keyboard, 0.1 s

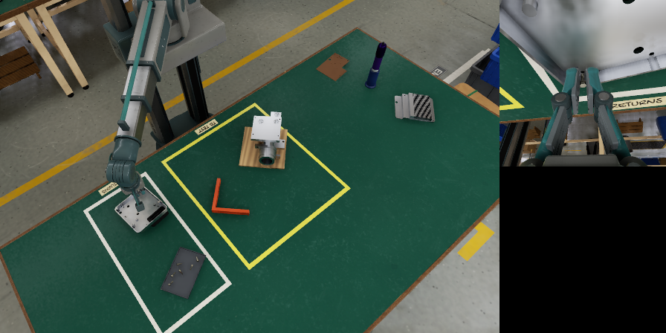R -452 1150 654, -9 97 24, -89 3 -45, 7. Base. Camera 1185, -4 84 55, 100 5 0

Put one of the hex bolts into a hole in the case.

> f1 x7
